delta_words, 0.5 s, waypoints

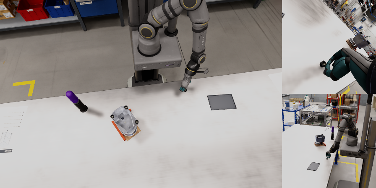R 232 860 472, 0 100 0, -59 0 -81, 0, tips 15 34 91, 16 44 92, 6 37 62. Base. Camera 870, -4 89 46, 100 4 0

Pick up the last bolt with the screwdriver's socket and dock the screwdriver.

R right 2 up 9 near 2t504522482i505479481m500500495 B500500500
